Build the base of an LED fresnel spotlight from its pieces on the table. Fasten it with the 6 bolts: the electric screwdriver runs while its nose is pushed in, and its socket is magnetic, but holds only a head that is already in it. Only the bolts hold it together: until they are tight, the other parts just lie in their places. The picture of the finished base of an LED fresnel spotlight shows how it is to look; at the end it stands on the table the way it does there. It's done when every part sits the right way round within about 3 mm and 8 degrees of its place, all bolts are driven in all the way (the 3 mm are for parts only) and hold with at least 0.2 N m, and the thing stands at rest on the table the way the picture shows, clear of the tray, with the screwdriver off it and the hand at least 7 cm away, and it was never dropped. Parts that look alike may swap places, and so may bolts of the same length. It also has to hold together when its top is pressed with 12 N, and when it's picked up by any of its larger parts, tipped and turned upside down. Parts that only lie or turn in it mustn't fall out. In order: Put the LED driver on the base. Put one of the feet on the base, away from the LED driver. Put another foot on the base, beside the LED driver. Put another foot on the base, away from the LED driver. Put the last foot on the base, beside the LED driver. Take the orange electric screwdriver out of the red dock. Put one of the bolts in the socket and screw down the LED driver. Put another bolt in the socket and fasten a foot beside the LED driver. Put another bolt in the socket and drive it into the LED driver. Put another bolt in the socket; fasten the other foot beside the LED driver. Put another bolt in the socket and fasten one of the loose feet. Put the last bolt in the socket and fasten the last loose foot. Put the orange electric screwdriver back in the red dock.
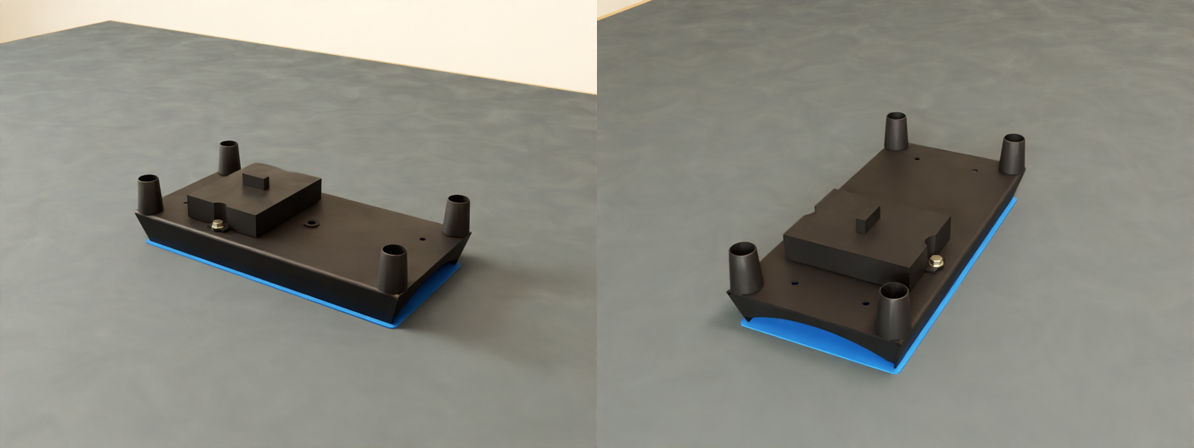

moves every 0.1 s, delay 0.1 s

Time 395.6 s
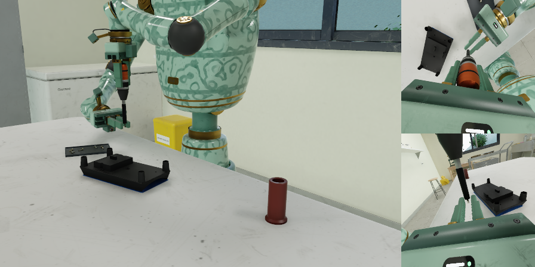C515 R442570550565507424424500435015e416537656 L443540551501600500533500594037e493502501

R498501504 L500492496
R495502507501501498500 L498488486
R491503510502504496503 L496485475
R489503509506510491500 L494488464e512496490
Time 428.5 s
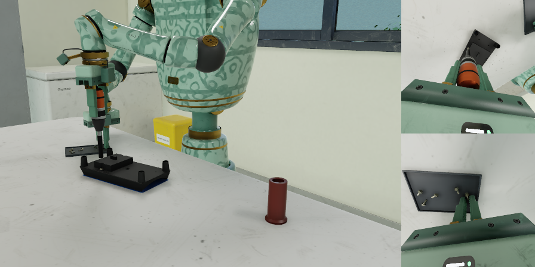C515 R419596571500600501582500557009e417538643 L435552502500600500533500594036e506512500

hold
R501500500
R501500500500500500490
hold
hold
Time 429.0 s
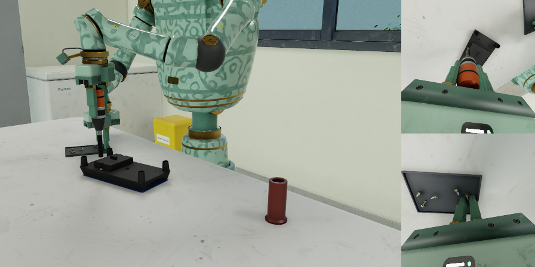C515 R419596571500600501582500557003e417538643 L435552502500600500533500594036e505512500

hold
hold
hold
L500498500
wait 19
R500498500 L501497505
R500496501 L503494512
R501491500499505498500 L505489524
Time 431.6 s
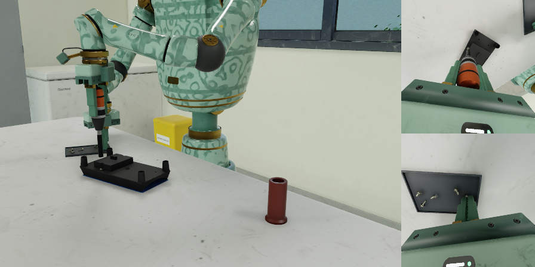C515 R419596571500600501582500557002e417538643 L435552503500600500533500595036e505512500

R503487500497511496500 L507485534
R505485498495520493500 L508482542
R506487496493531489500 L508480546e492488497
R509489494492538484500 L507480547
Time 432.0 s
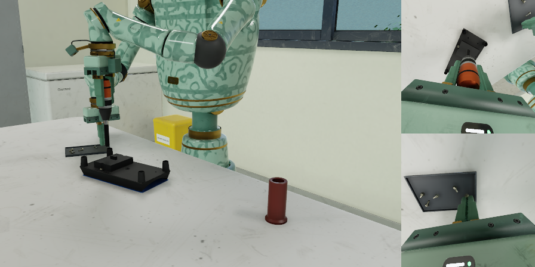C515 R420592570505600496590497544002e417538645 L438546515500600500533501595036e505509498

R511491493492540481500e514508517 L506480546
R512492492494541479500 L507481547
R512493492496539478500 L508484546
R513494491498538475500 L507491542
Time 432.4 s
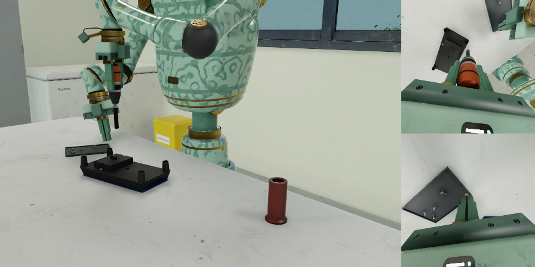C515 R424588567523595477596474488002e422541651 L441539535500600499533501595036e499503497

R513494491499537473500e521508509 L506500535e485500510
R513494491501537471500 L504505524
R513494491503535470500 L503507512
R513495491505532468500 L502505505
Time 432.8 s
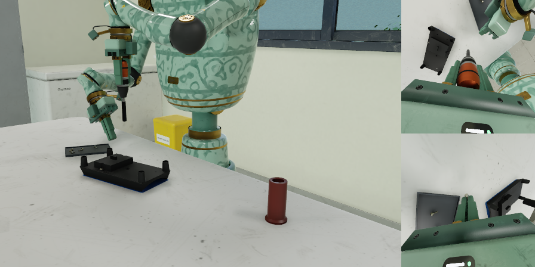C515 R429585563540582458559442444002e430544655 L443538549500600500533500595036e494501501

R512495491506530466500
R511495491507528465500
R511494492508526464500e516505499 L500499500
R512494491510524462500
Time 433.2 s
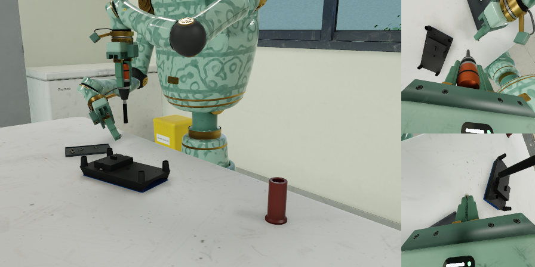C515 R434583559553563443496434425002e436545656 L443540551500600500533500595036e494503501

R511495491511521461500
R510494491511518461500
R510493491511516461500
R511493490510512467500e509502492
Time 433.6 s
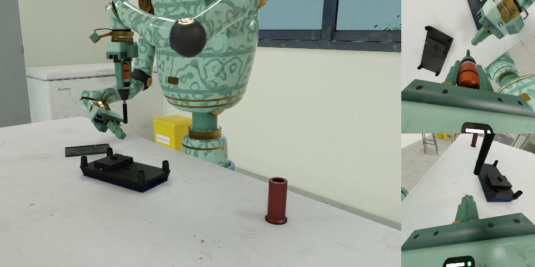C515 R439581555562538432441466427002e440547654 L443540550500600500533500595036e494503501

R511493488507508476500
R510494489504504487500
R508495492
R505497496500500499500
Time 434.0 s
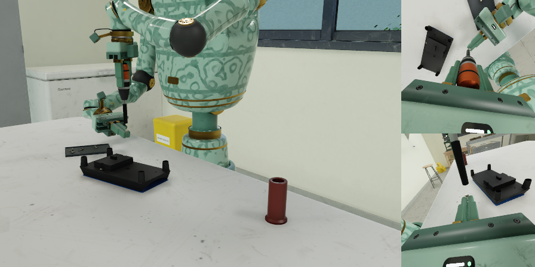C515 R443578551564522427425499434002e444548651 L443540550500600500533500595036e494503501

hold
hold
hold
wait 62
R500498500
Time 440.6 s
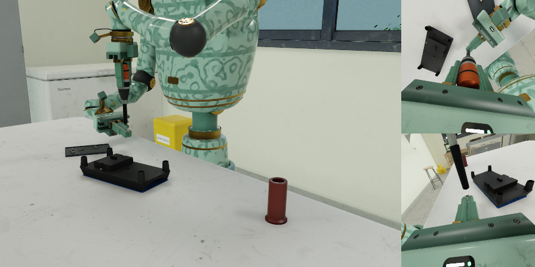C515 R445578549564521427425500434002e444548650 L443540550500600500533500595036e494503501

R499497501
R498495501
R497493501
R497492501
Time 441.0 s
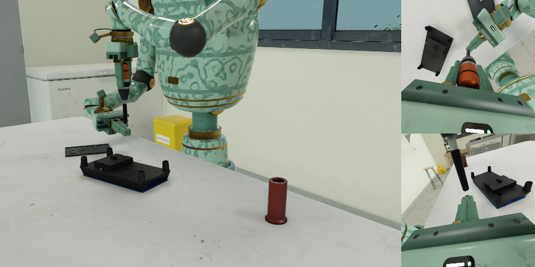C515 R444576550564521427425500434002e443548651 L443540550500600500533500594036e494503501

R497493501
R498494501
R500495501
R501496500
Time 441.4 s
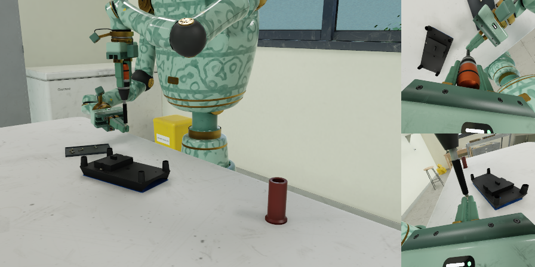C515 R443574550564521427425500434002e442547652 L443540550500600500533500595036e494503501

R501497500
R501496500
R501496500
R501495500
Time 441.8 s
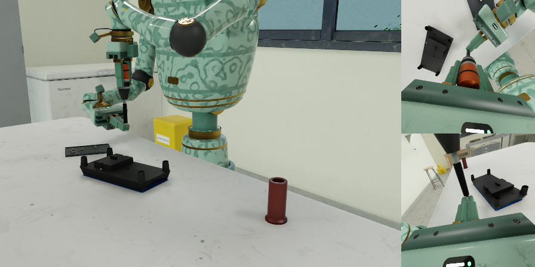C515 R443572550564522427425500434002e442547652 L443539550500600500533500594036e494503501

R500495500
R500495500
hold
R501496500
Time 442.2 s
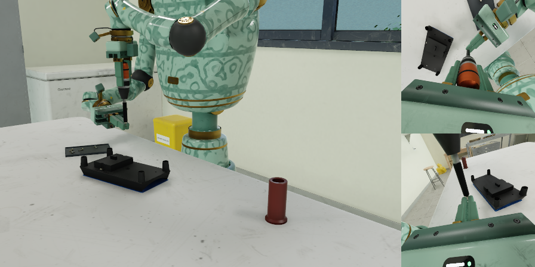C515 R443571550564522427425500434002e442547652 L443539550500600500533500595036e493502501

hold
hold
R500497500498500499500
R500497500497500497500
R501497500495500496500
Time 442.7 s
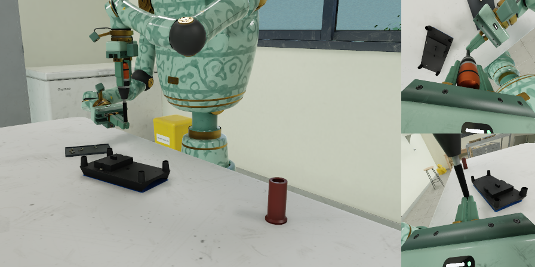C515 R443571550564521426425500434002e442547653 L443539550500600500533500594036e493502501

R501497499494500495500
R500497499494500495500
R500497500495500496500
R501497500496500496500
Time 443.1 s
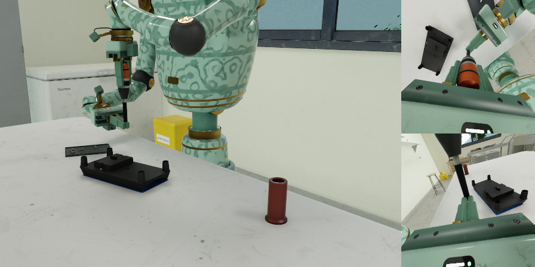C515 R443571550565512425425500434002e443547651 L443539550500600500533500595036e493502501

R501498500497500497500
R501499500
hold
hold
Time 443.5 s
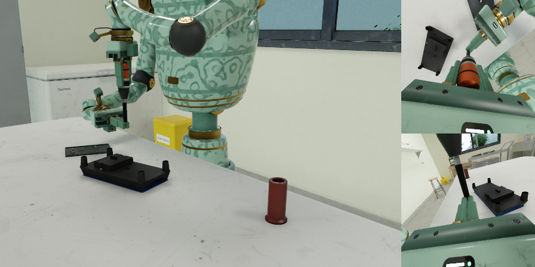C515 R443571550565507425424500435002e444548650 L443539550500600500533500595036e493502501

hold
R501498500499500499500
hold
hold
L500501501500500500500
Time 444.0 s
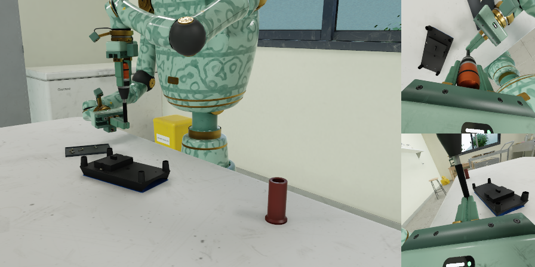C515 R443571549565506425424500435002e444548650 L443539550500600500533500594036e493502501

hold
hold
L501501500
hold
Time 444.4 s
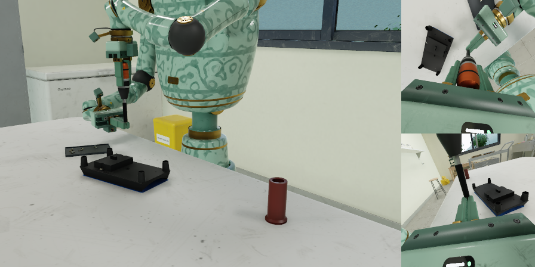C515 R443571550565506425424500435002e444548650 L443539550501600500533500594036e493502501

hold
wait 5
R500499501500500500514
R500499501500500500512
hold
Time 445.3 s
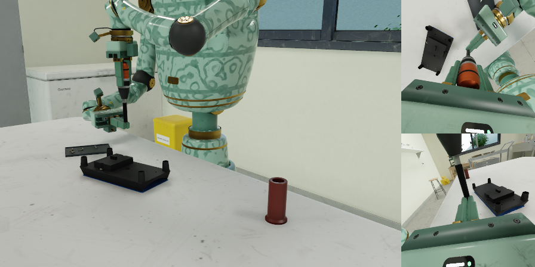C515 R443571550565507425424500435004e444548650 L443539550500600500533500594036e493502501

hold
hold
hold
hold
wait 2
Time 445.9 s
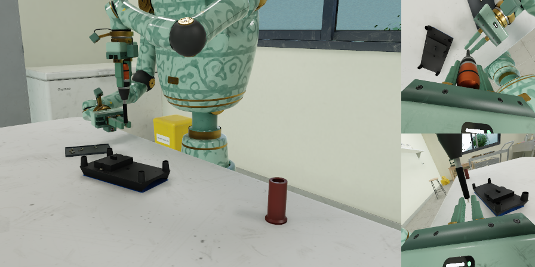C515 R443571550565506425424500435014e444548650 L443540550500600500533500594036e493502501

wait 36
R499500501 L500497500
R497500503 L499493498
R495502506499499502500 L495489492
R492504510498499505500e498500503 L490485482
R489505512496498513503 L484486472
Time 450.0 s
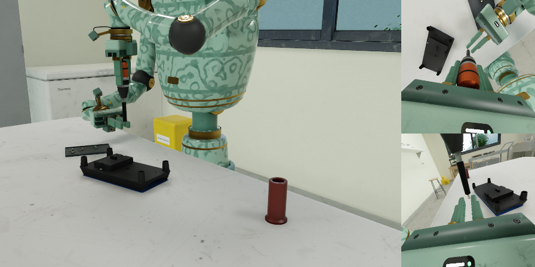C515 R442571551566507425425499434014e443547651 L442538549500600500533500594036e493500500

R489506511493496524500 L478492464e501500499
R490507510491493534495 L474499458
R490507509489490540500 L473505456
R489506509488487542495e495498506 L473509457
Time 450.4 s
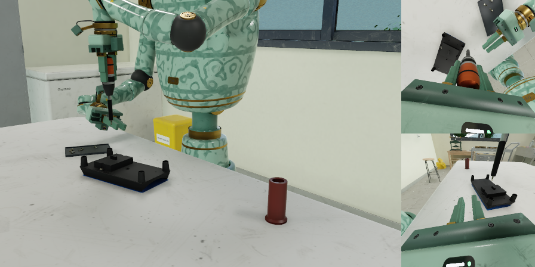C515 R437574556565522428434469431016e441547654 L433535534501600501533499594036e493499500

R488506509488484543500 L474514458
R488506509490481542500 L477520463e492517517
R488505509491478541500 L481525470
R488505508492476538500e488497498 L487524480
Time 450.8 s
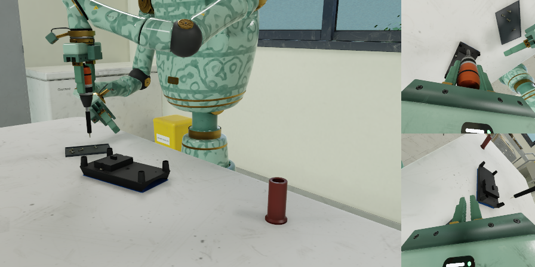C515 R432577559558550436484430430011e438546656 L422541517501600501533499594036e490504505

R487505508493473537500 L494517490
R487504508495470536500 L498510497
R486505509497468534500
R486505509498466532500e483494493
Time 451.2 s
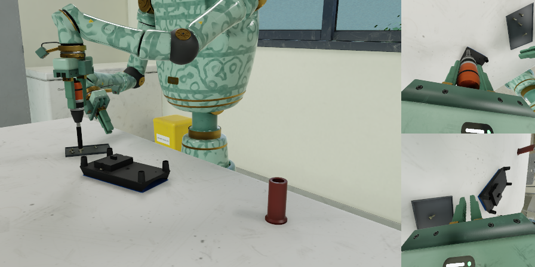C515 R427579563546574451549433445011e431544655 L419549511500600500533499595036e489508509

R486504509500465530500
R487505509502463528500
R487506509504461527500
R487508508506460524500e485492485
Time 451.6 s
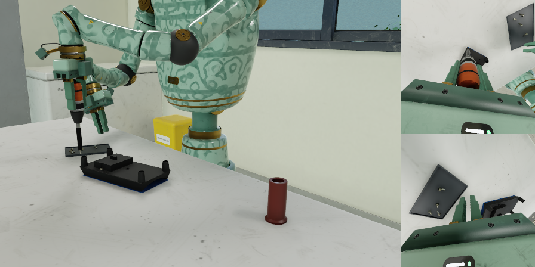C515 R420581567528591471593466484011e423541652 L418549511500600500533500594036e489509509

R489509507508459521500
R491510505509462518500
R493512505509468514500
R496513504507476510500
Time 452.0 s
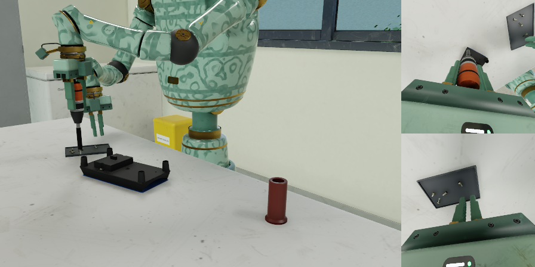C515 R415585569508599492592495539011e417538645 L418549511500600500533500594036e489509509

R498510502504487505500
R499506501502494502500
hold
R501501500
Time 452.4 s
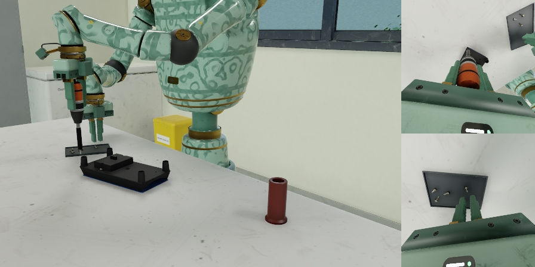C515 R414589570500600501580499560011e417537642 L418549511500600500533500594036e489509509

hold
R501500501
hold
hold
hold
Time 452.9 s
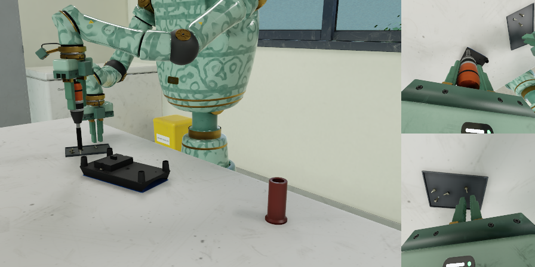C515 R414590570500600501580499560011e417537642 L418549511500600500533500594036e489509509

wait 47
L501499500
L501500500
L502501500
L503501500
L504502500
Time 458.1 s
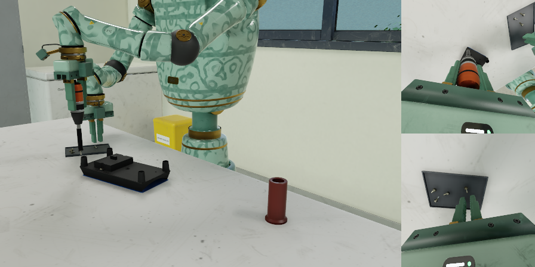C515 R414590570500600501580499560011e417537642 L419550511500600500533500594036e489509509

L504503500
L504503500
L503503499500500501500
L502503499
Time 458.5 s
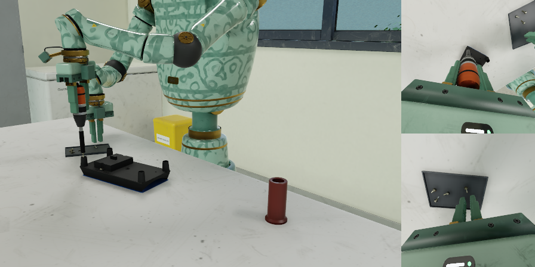C515 R414590570500600501580499560011e417537642 L420552511500600500533500594036e491510509

L502504500
L501504501
L501504501
L500503500
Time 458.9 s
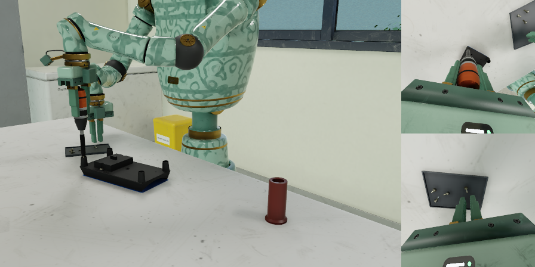C515 R414590570500600501580499560011e417537642 L421554511500600500533500594036e492512509

L501504500
L500503501
L500502501
L500501500
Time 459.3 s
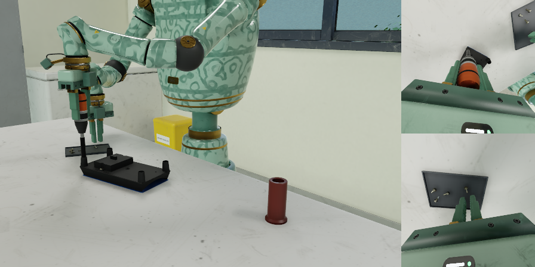C515 R414590570500600501580499560011e417537642 L421556511499600500533500594036e492513509

L501501500
L501500500
L501500500
L500500501
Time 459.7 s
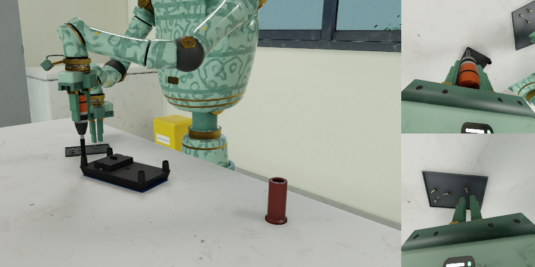C515 R414590570500600501580499560011e417537642 L421557511499600500533500594036e492513510

hold
hold
L501499500
hold
L500500500
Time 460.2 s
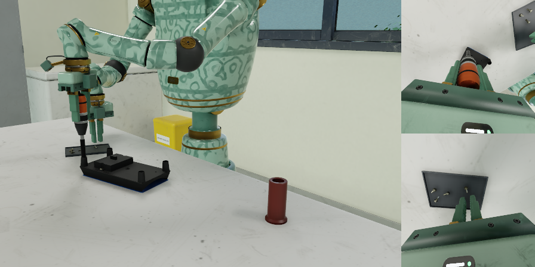C515 R414590570500600501580499560011e417537642 L421557511500600500533500594036e492513510

hold
hold
hold
hold
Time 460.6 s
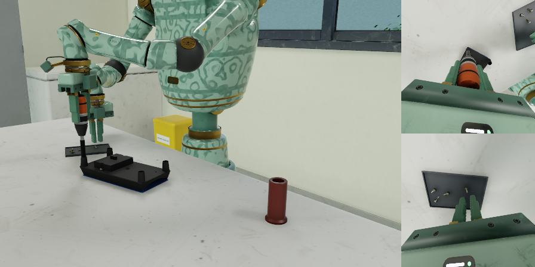C515 R414590570500600501580499560011e417537642 L421558511500600500533500595036e492513510

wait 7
L501499500
L501500500
L500501501
L500502501
L500502500
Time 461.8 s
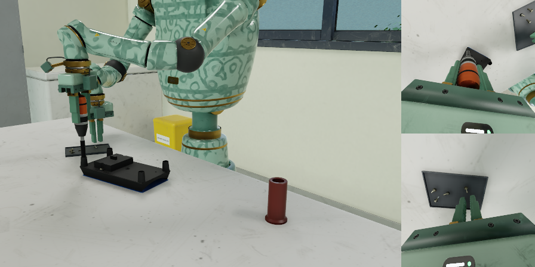C515 R414590570500600501580499560011e417537642 L421558511499600500533500595036e492514510

L501501500
L501501500
L500502500
L500503500
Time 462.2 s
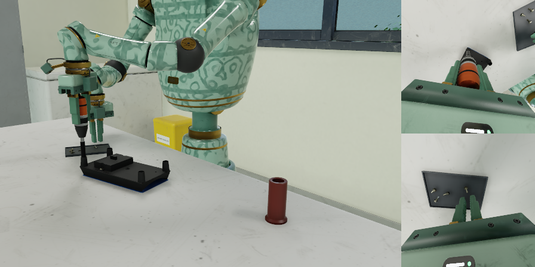C515 R414590570500600501580499560011e417537642 L421559511499600500533500594036e493514510

L500503501
L500503501
L501503500
L501503500
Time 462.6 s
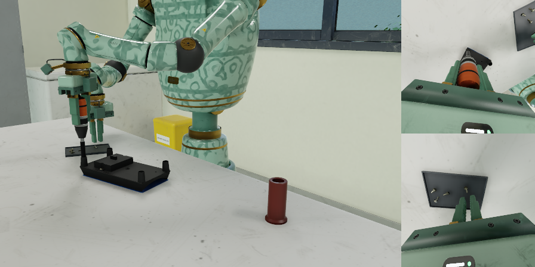C515 R414590570500600501580499560011e417537642 L421560511500600500533500594036e492514510

hold
L500503500
hold
L501503500
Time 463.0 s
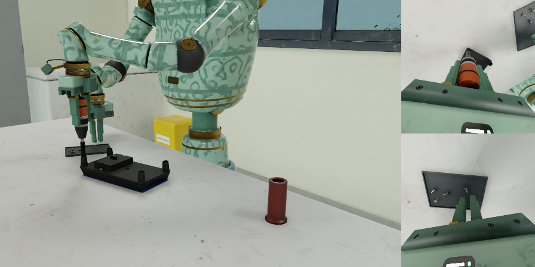C515 R414590570500600501580499560011e417537642 L421560511499600500533500594036e492514510

hold
L501504500
hold
hold
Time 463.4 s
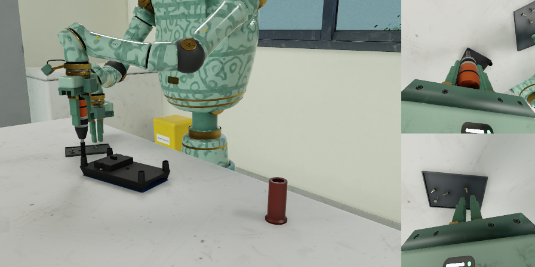C515 R414590570500600501580499560011e417537642 L421560511499600500533500594036e493514510

hold
hold
hold
hold
